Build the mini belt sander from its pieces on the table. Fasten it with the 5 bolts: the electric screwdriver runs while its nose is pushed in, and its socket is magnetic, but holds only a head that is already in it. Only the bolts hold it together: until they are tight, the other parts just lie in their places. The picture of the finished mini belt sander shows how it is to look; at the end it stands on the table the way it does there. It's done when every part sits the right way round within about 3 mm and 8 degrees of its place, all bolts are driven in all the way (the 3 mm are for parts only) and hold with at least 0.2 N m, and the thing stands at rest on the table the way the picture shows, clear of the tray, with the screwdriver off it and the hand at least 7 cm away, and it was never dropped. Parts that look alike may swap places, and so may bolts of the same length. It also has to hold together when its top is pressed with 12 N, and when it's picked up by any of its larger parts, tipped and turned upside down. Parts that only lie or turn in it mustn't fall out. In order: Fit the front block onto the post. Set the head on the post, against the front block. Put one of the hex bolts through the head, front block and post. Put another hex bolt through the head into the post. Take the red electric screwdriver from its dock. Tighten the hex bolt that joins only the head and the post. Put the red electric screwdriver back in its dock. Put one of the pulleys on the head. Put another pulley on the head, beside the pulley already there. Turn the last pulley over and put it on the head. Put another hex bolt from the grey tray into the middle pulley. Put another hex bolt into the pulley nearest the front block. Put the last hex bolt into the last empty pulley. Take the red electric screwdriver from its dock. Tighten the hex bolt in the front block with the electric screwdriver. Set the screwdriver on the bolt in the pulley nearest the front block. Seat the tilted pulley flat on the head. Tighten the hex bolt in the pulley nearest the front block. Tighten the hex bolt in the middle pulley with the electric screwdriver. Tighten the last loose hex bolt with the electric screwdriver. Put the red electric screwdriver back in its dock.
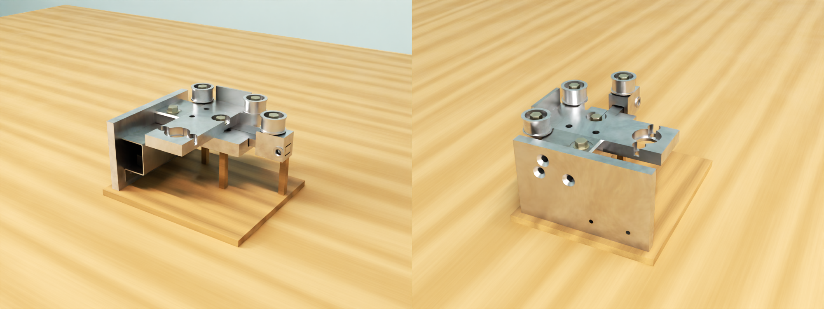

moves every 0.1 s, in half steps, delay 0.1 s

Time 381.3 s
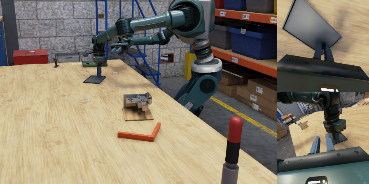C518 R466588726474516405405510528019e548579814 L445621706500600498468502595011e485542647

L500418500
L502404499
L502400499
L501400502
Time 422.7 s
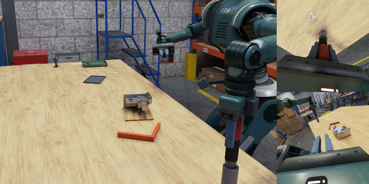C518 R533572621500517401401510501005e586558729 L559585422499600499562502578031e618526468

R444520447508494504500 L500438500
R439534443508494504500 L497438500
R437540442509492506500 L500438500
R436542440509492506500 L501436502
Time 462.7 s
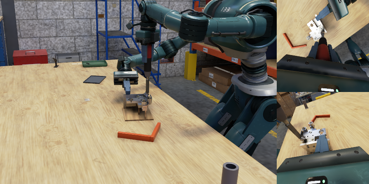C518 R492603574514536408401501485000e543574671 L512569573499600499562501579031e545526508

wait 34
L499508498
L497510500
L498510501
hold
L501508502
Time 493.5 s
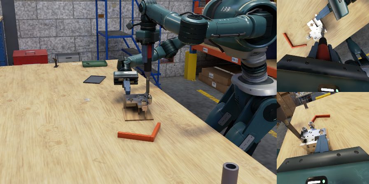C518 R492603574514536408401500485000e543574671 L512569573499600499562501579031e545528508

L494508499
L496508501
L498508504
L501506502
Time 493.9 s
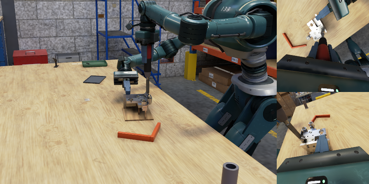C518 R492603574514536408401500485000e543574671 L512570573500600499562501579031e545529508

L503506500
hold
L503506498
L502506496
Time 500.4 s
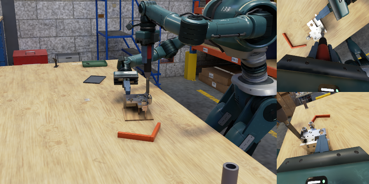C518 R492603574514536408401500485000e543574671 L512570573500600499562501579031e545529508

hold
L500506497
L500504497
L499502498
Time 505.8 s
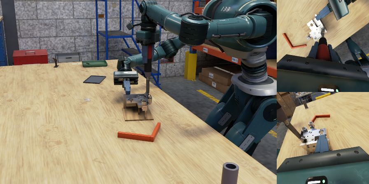C518 R492603574514536408401500485000e543574671 L512569573499600500562501579031e545529507

L497506502
hold
L499506498
L500504497
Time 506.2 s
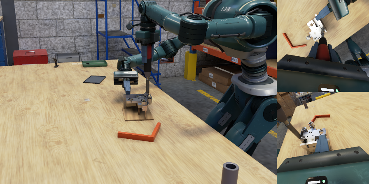C518 R492603574514536408401500485000e543574671 L512569573500600499562501579031e545529508

L500502497
L500500500
hold
hold
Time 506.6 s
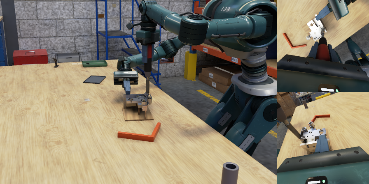C518 R492603574514536408401500485000e543574671 L512569573499600499562501579031e545529508

L499504498
hold
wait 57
L497506500
L497508500
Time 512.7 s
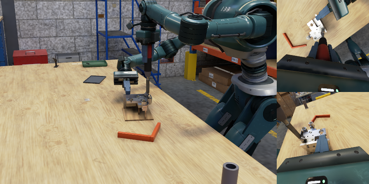C518 R492603574514536408401500485000e543574671 L512569573499600499562501579031e545529508

L497508502
L500508503
hold
L503506500
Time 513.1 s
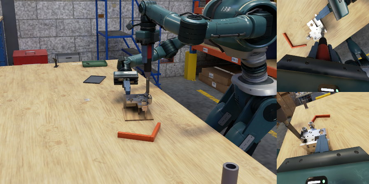C518 R492603574514536408401500485000e543574671 L512569573499600498562502579031e545529508

L502506499
L502506496
L499508496
L498508494
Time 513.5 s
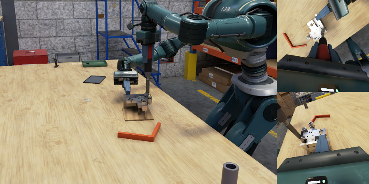C518 R492603574514536408401500485000e543574671 L512570573498600499562502579031e545529507

L495506496
L493506498
L496506501
L497506502
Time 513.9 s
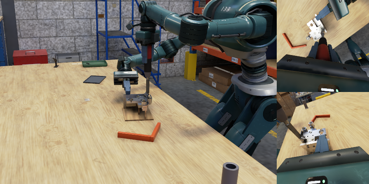C518 R492603574514536408401500485000e543574671 L512570573500600499562501579031e545529508

L498506501
L502506499
hold
L500502497
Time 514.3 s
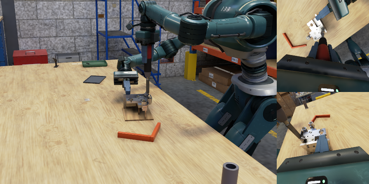C518 R492603574514536408401500485000e543574671 L512570573499600499562501579031e545529508

hold
hold
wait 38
L497506500
L497508502
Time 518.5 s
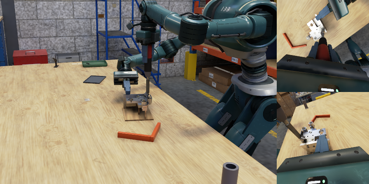C518 R492603574514536408401500485000e543574671 L512569573499600499562501579031e545529508

hold
L501508502
hold
L503506498
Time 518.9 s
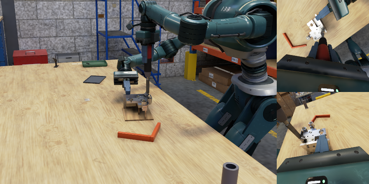C518 R492603574514536408401500485000e543574671 L512570573499600498562502579031e545529508

L501506494
hold
L496506495
L495506496
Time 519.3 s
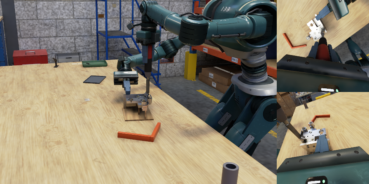C518 R492603574514536408401500485000e543574671 L512570573498600499562501579031e545529507

L493506498
L493506500
L496506501
L497506502
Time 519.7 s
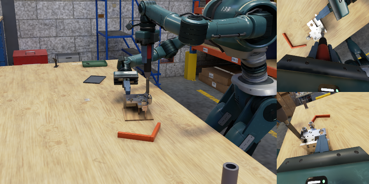C518 R492603574514536408401500485000e543574671 L512570573500600499562501579031e545529508

L498506501
L499504498
L500502497
L499500498
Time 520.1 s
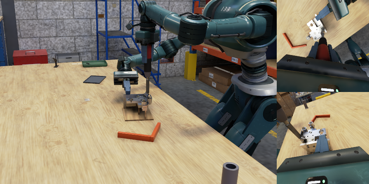C518 R492603574514536408401500485000e543574671 L512569573500600499562501579031e545529508

hold
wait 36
L499504498
L497506500
L497510500
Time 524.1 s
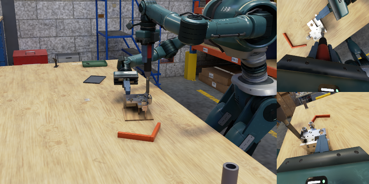C518 R492603574514536408401500485000e543574671 L512569573499600499562501579031e545529508

L498508501
L500506503
L501506502
L502506499
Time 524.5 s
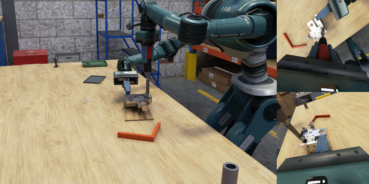C518 R492603574514536408401500485000e543574671 L512569573499600498562502579031e545529508

L502506496
hold
L499508496
L496506495
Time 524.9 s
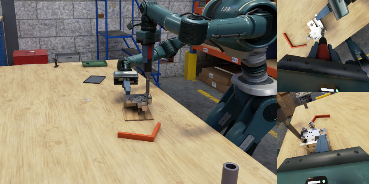C518 R492603574514536408401500485000e543574671 L512569573498600499562502579031e545529507

L494506495
L493506498
L496506501
L497506502
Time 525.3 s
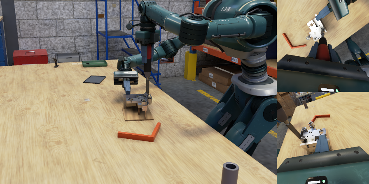C518 R492603574514536408401500485000e543574671 L512570573500600500562500579031e545529508

L498506501
L502504499
L500502497
L499500498
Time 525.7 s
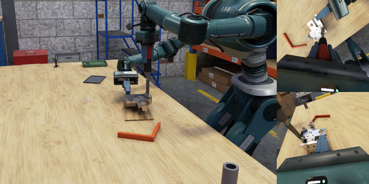C518 R492603574514536408401500485000e543574671 L512569573499600499562501579031e545529508

hold
hold
L499502498
hold
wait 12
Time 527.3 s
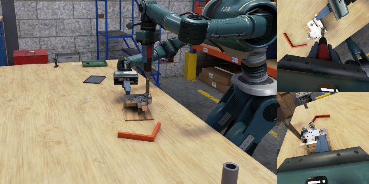C518 R492603574514536408401500485000e543574671 L512569573499600499562501579031e545529508

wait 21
L497506500
L496510501
L497510502
L500508503
L501506502
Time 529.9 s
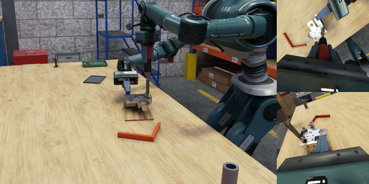C518 R492603574514536408401500485000e543574671 L512570573499600498562502579031e545529508

L503506500
L503506498
L502506496
L499506496
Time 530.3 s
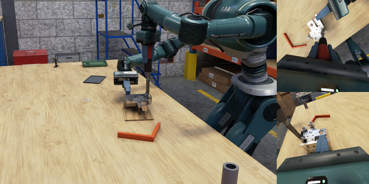C518 R492603574514536408401500485000e543574671 L512570573498600499562502579031e545529508

L496506495
L495506496
L493506498
L494506499
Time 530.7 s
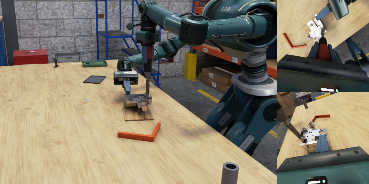C518 R492603574514536408401500485000e543574671 L512570573500600500562500579031e545529508

L497508502
hold
L500506500
L502504499
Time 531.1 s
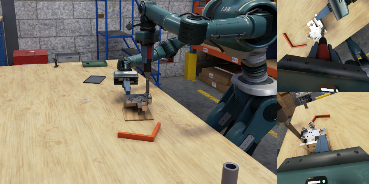C518 R492603574514536408401500485000e543574671 L512570573500600499562501579031e545529508

L500502497
L499502498
hold
hold
hold
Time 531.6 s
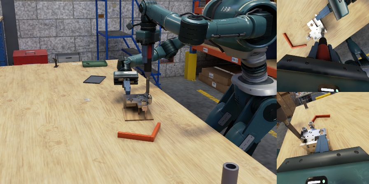C518 R492603574514536408401500485000e543574671 L512569573499600499562501579031e545529508

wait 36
L500502500
L502502499
hold
L500504497
L500504497
